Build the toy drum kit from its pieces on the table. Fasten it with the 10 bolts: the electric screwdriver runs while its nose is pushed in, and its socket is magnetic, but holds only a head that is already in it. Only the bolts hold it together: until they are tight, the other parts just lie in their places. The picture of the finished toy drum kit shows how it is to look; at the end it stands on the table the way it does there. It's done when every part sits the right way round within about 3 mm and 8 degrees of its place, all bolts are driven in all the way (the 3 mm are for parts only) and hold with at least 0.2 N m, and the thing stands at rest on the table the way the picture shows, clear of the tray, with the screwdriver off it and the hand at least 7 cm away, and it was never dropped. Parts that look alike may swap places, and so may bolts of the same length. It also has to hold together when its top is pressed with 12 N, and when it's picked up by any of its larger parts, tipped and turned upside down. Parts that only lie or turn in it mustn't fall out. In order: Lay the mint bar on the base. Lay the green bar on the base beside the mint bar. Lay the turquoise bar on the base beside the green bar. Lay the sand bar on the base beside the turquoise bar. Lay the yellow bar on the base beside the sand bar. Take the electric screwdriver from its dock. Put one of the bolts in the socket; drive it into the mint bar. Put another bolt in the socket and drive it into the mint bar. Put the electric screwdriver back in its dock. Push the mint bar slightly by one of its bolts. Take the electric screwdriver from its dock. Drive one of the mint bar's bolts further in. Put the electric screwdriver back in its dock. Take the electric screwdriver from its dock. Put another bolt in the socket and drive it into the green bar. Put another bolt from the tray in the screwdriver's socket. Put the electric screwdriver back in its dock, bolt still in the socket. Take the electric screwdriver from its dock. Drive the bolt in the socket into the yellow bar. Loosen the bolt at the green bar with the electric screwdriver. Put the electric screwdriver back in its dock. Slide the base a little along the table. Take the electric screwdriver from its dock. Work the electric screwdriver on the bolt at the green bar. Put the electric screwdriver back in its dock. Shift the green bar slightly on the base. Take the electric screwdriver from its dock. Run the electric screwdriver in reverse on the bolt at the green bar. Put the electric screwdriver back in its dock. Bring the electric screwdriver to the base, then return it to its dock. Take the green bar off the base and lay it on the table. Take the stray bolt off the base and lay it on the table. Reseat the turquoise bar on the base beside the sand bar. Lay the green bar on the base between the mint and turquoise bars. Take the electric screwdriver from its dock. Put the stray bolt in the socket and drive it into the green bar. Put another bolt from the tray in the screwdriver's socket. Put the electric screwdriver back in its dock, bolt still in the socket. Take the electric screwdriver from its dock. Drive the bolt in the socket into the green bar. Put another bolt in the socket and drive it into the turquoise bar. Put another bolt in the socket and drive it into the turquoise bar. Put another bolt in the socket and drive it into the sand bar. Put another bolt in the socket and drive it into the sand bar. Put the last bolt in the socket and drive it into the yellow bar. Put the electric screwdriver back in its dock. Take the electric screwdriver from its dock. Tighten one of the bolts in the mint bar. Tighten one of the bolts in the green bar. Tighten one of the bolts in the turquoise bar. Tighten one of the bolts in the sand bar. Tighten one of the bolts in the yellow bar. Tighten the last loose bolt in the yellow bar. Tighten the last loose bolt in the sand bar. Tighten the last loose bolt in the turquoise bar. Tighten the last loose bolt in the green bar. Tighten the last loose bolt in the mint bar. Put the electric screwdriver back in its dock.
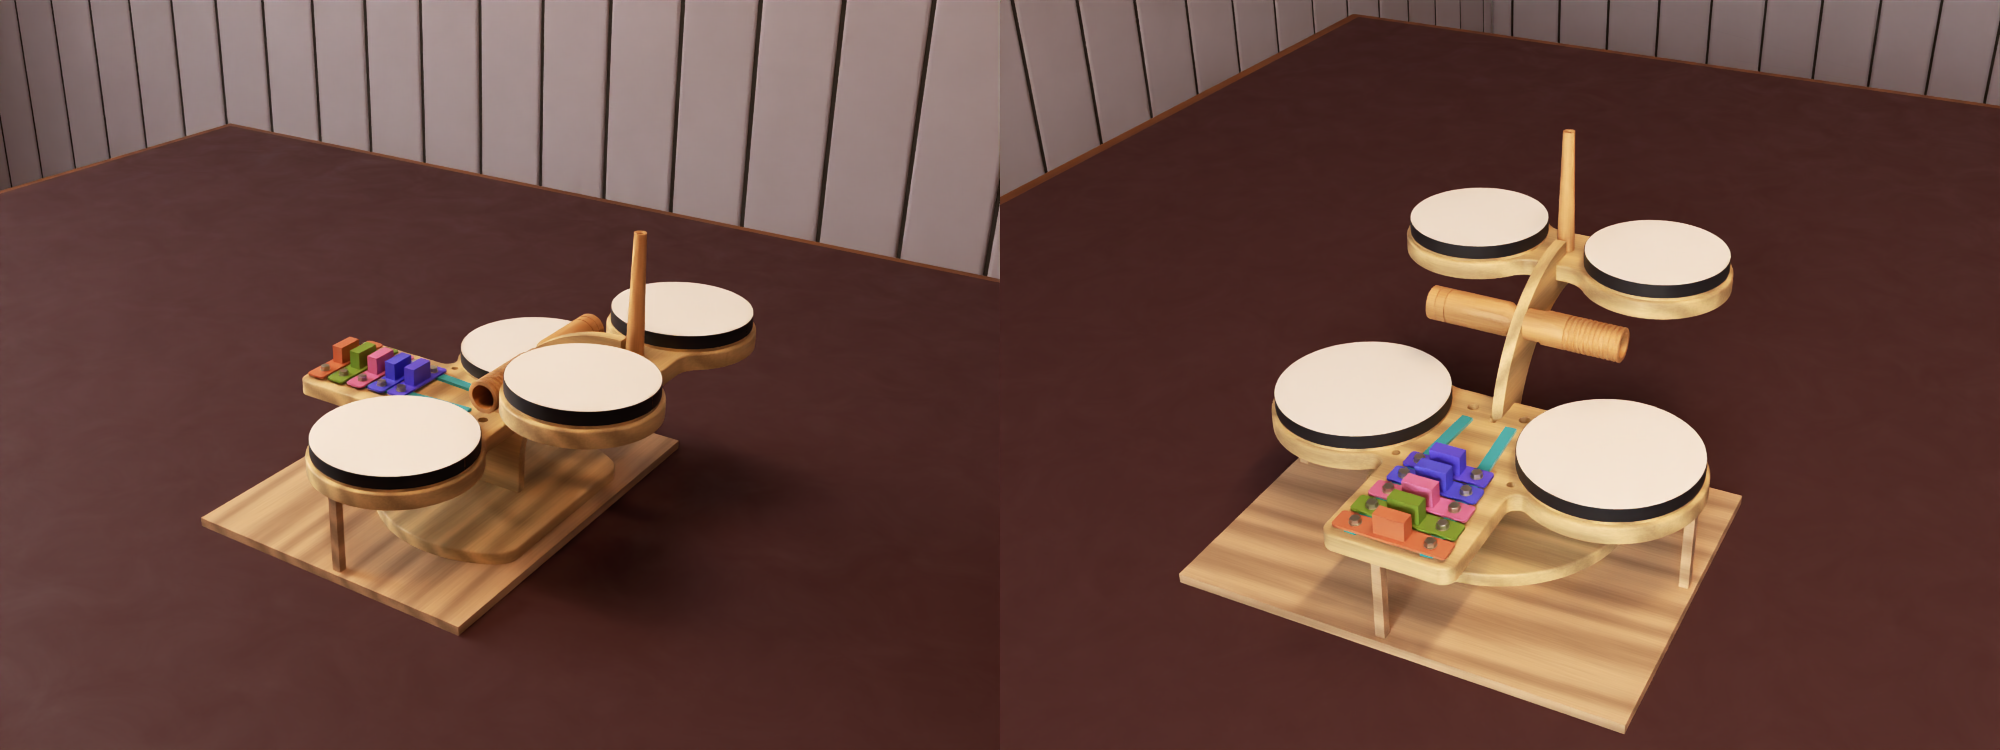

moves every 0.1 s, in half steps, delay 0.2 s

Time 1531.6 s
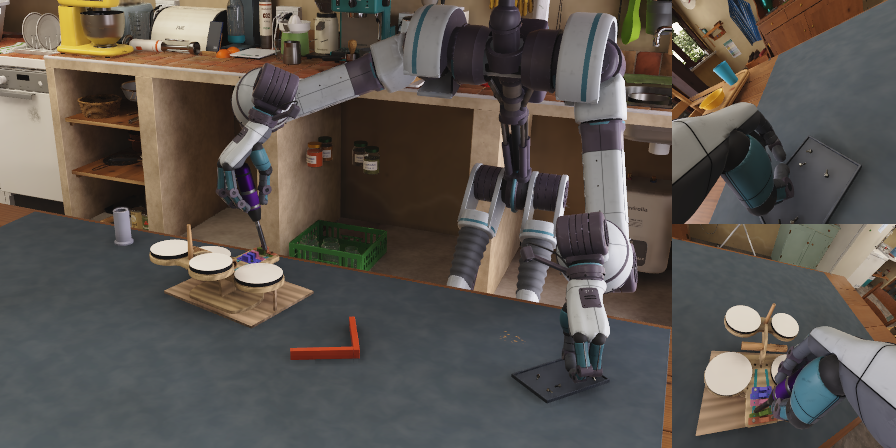C521 R453645655520598502410519462024t522535653i534578654m509582654e447625772 L605689550497600497496503600000t524455633i527428635m508446593e658689665

hold
hold
hold
hold
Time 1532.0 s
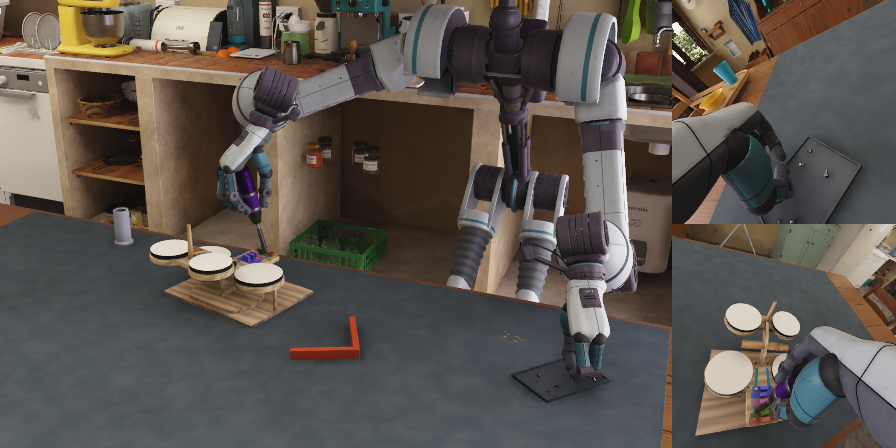C521 R453646656520598502410519462024t522535653i534578654m509582654e447625772 L605689550497600497496503600000t524455633i527428635m508446593e658689665

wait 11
Rt500523493
hold
hold
Rt501523493
hold
R500498500
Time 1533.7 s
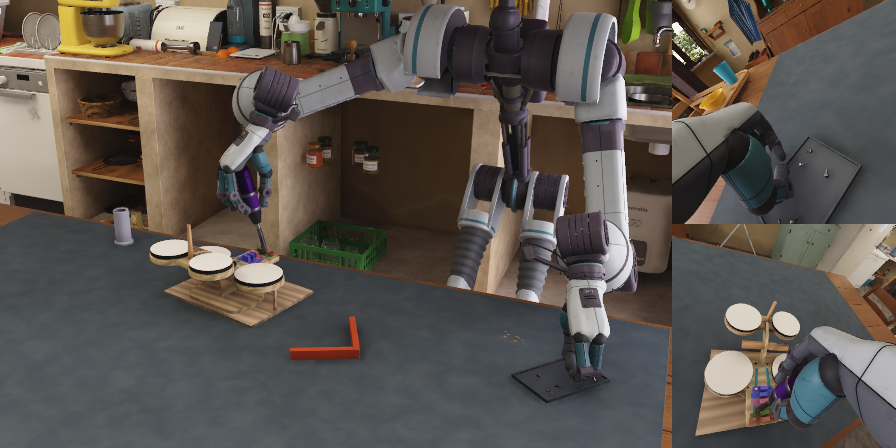C521 R453646656520598502410519462024t521535653i534578654m509582654e447625772 L605689550497600497496503600000t524455633i527428635m508446593e658689665

R500500500
R500502500
hold
R502500499
R503500501
R501502502
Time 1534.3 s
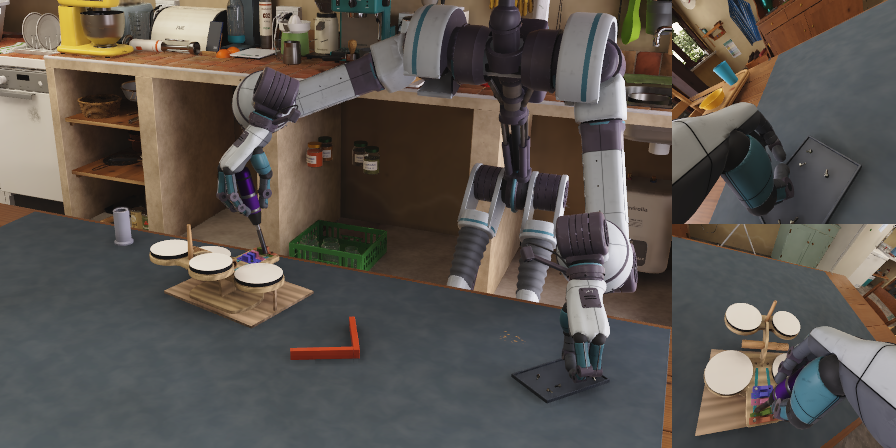C521 R453647655520598502410519462024t521535653i534578654m509582654e447625772 L605689550497600497496503600000t524455633i527428635m508446593e658689665

R500502500500498500500
R502502499498486501500
R503502501496472500500
R502500503493466500500
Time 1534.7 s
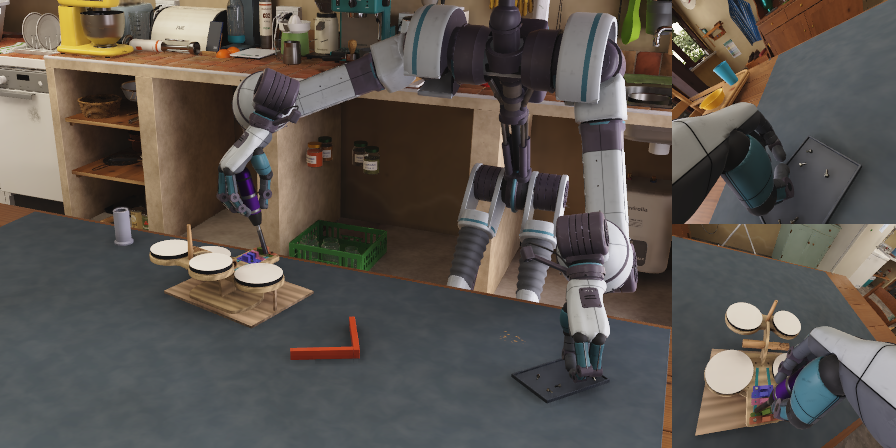C521 R453647655519598503412518456024t521535653i534578654m509582654e447625773 L605689550497600497496503600000t524455633i527428635m508446593e658689665

R502500503490466499500
R499500503490466499500
R499502503492466498500
R501500502492466498500
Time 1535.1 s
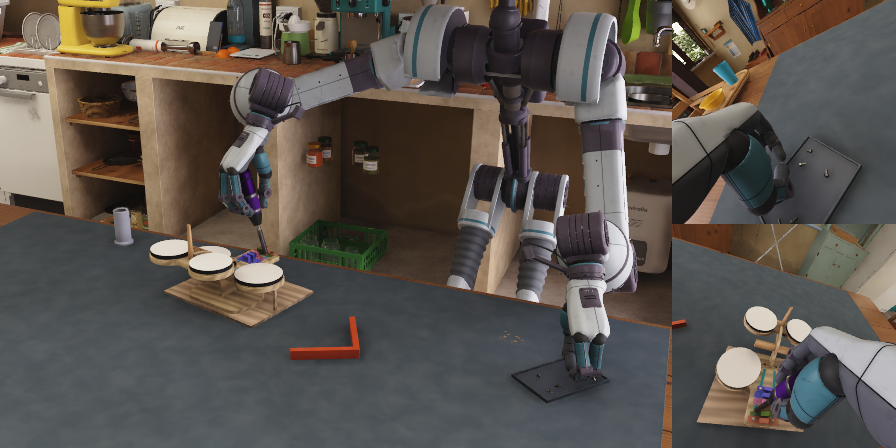C521 R453647656518598502424515437024t521535653i534578654m509582654e447621782 L605689550497600497496503600000t524455633i527428635m508446593e658689665

R500500500491466501500
R500500500491466501500
R501500502492466498500
R501500502492466498500
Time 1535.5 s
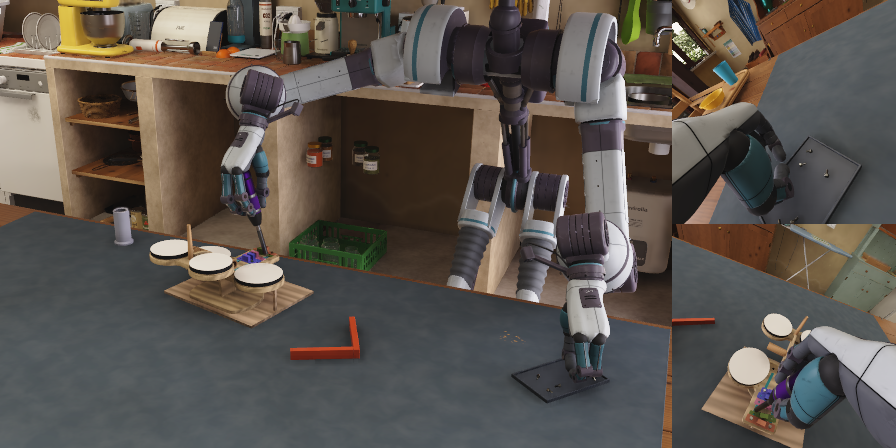C521 R453647656518598501442511419024t521535653i534578654m509582654e447616789 L605689550497600497496503600000t524455633i527428635m508446593e658689665

R501502502490466499500
R501502502490466499500t502524493
R499500503493468500500
R499500503493468500500
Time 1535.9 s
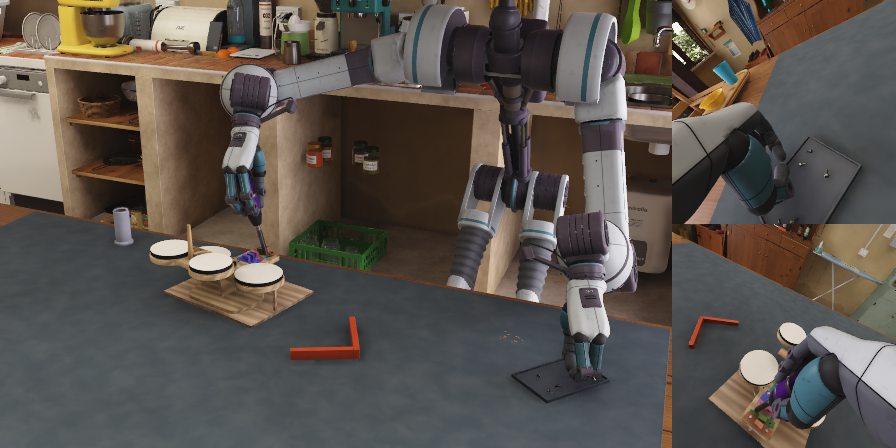C521 R454647656518598499467505406024t521536653i534578654m509582653e447612794 L605689550497600497496503600000t524455633i527428635m508446593e658689665

R499500503492466498500
R499500503492466498500
R498500501493466500500t501523493
R500500500493466500500m499486495
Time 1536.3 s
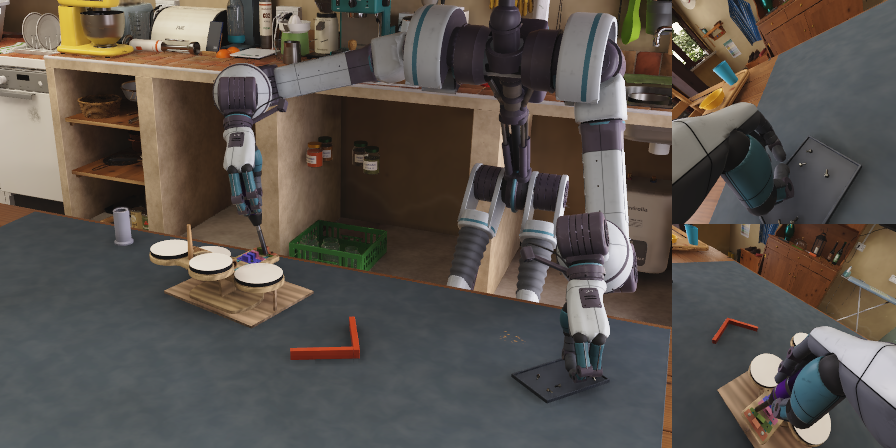C521 R454647657518598498491500400024t522535653i534578654m509582653e447611796 L605689550497600497496503600000t524455633i527428635m508446593e658689665

R499498498493466500500
R500500500493466500500
R501502502493466500500
R501502502492468498500t501522493
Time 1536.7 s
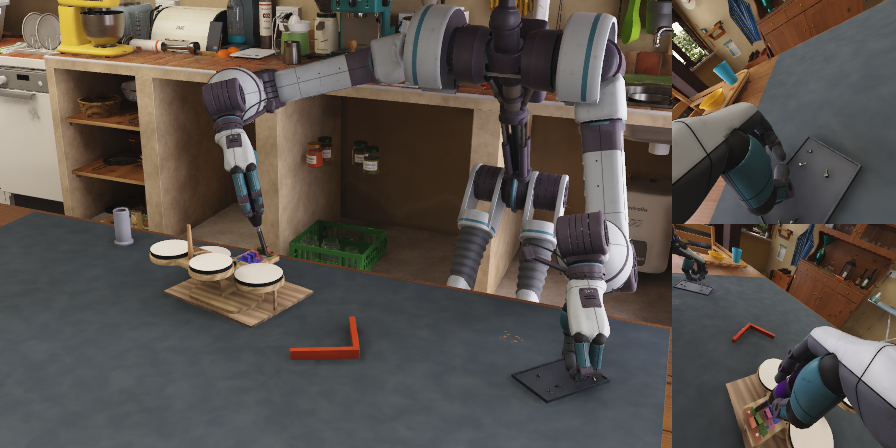C521 R454648656519598498513495401024t522536653i534578654m508582654e448615794 L605689550497600497496503600000t524455633i527428635m508446593e658689665

R499502503493466500500
R498502501493466500500
R500502500493466500500
R500500500493466500500
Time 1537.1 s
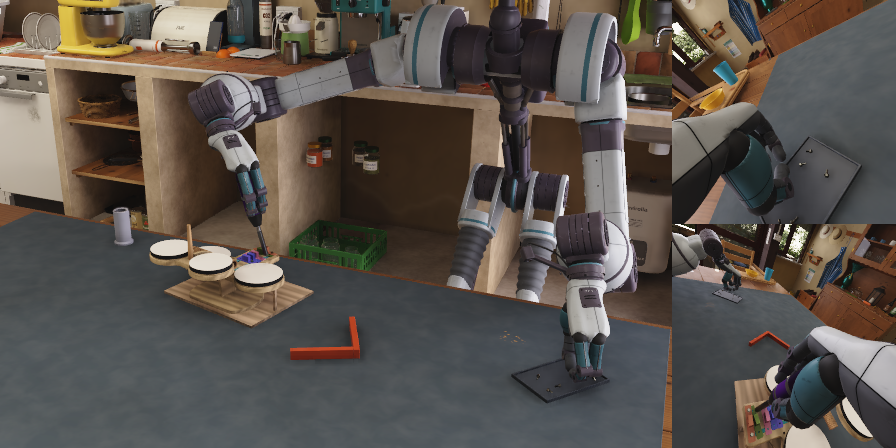C521 R453648657519598496536489407024t522536653i534578654m508582654e448621790 L605689550497600497496503600000t524455633i527428635m508446593e658689665

R500500500493466500500
R498500501494466499500t500523493
R498502501496466500500
R500500500493466500500
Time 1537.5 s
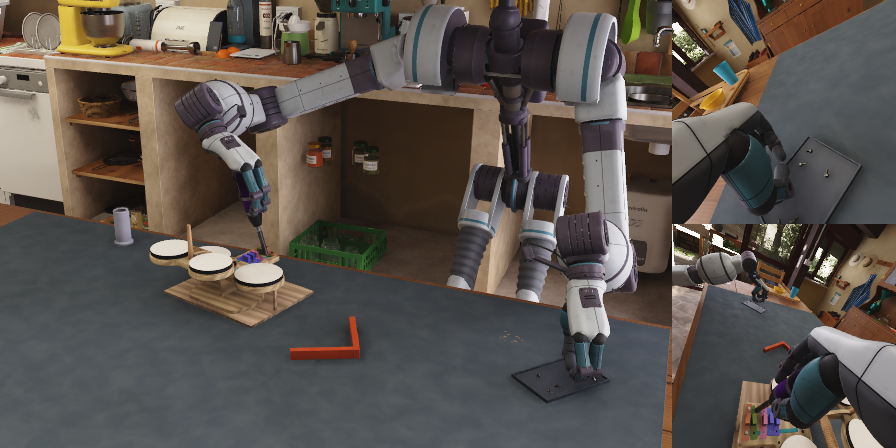C521 R453648657521598495558484420024t522536653i534578654m508582654e449626783 L605689550497600497496503600000t524455633i527428635m508446593e658689665

R500500500493466500500
R500500500493466500500
R500500500496470500500
R500500500498482501500
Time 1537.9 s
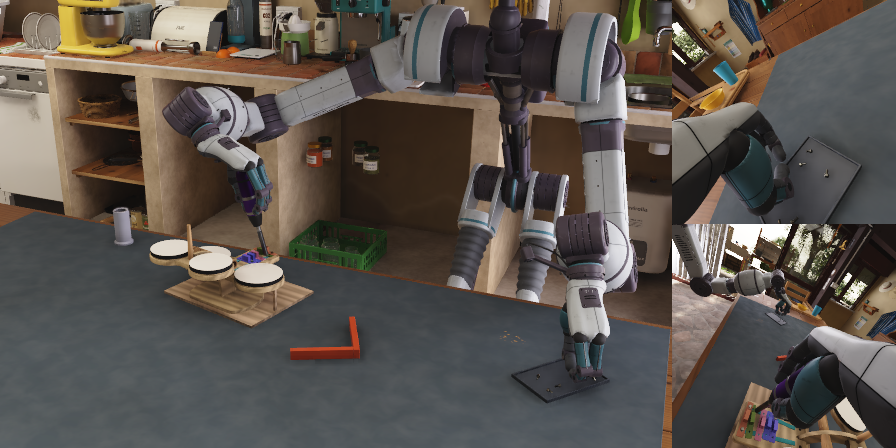C521 R453648657522597495576480438024t522536653i534578654m508582654e449630775 L605689550497600497496503600000t524455633i527428635m508446593e658689665

hold
Rt500522493
R501500502500500500500
hold
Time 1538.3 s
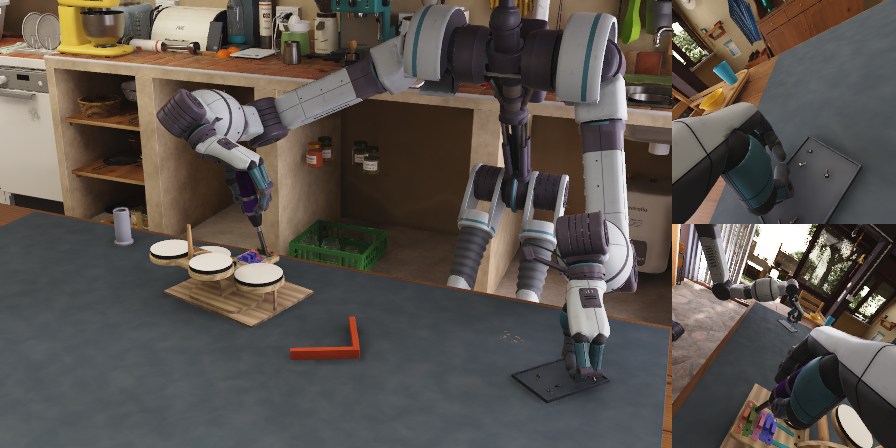C521 R453648657522597496580479444024t522536653i534578654m508582654e449631772 L605689550497600497496503600000t524455633i527428635m508446593e658689665

hold
Re524552474
hold
hold
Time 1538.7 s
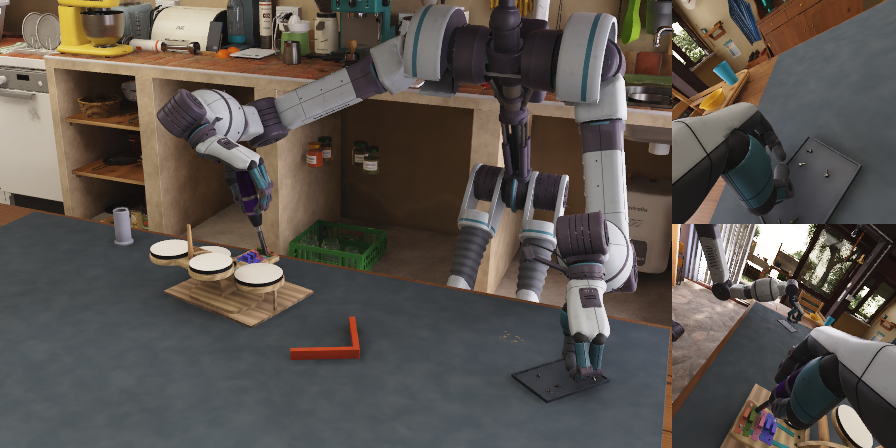C521 R453648657522597495580479444024t522536653i534578654m508582654e451634770 L605688550497600497496503600000t524455633i527428635m508446593e658689665

Rt500523493
hold
hold
hold
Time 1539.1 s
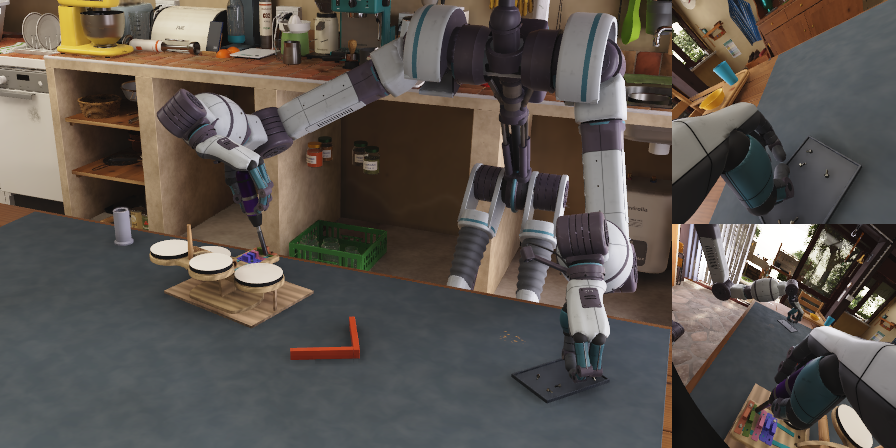C521 R453648657522597495580479444024t522536653i534578654m508582654e452637769 L605688550497600497496503600000t524455633i527428635m508446593e658689665

hold
hold
Rt500522493
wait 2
R499500498
R499498498502506499500i498492498
R500496500503508501500t499523493
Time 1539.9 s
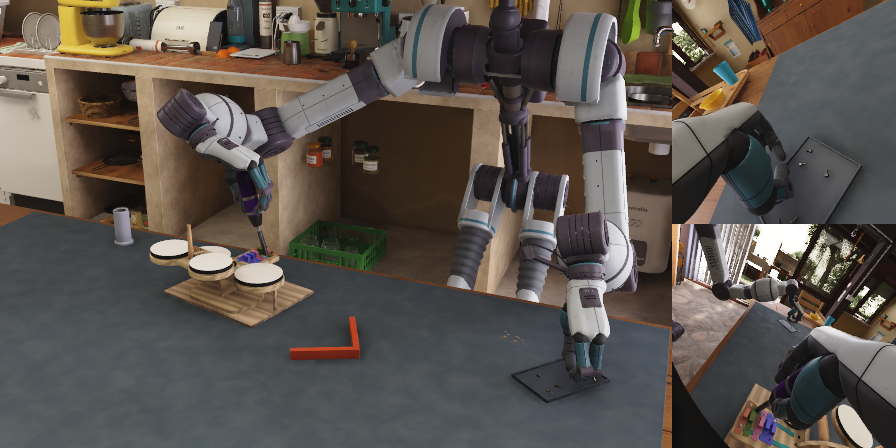C521 R453648657522597495580479444024t522536653i534578654m508582654e452637769 L605689550497600497496503600000t524455633i527428635m508446593e658689665

R501496502500500500500
R501496502497492499500
R500496500500500500500t501522493i499493498
R499494498503510501500
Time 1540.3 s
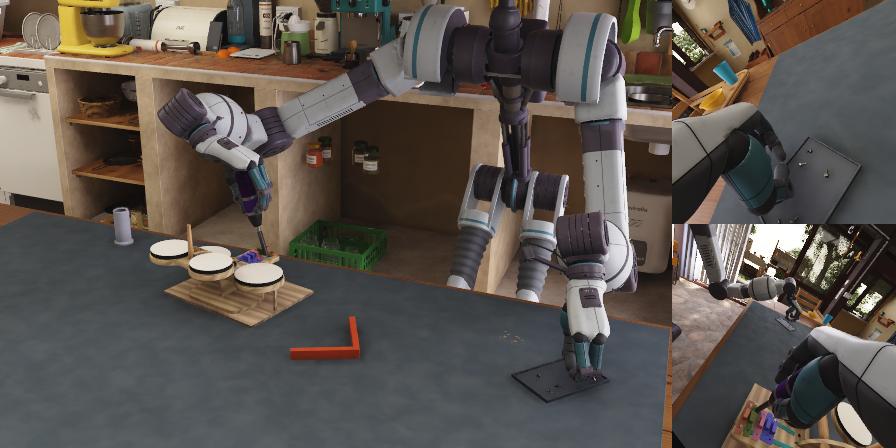C521 R453648657523597495580479444024t521535653i533578654m508582654e452637769 L605689550497600497496503600000t524455633i527428635m508446593e658689665

R498494501501502502500t500521494m500487495
R499494503497490502500
R500494500498498501500
R500496500502510499500i499494498
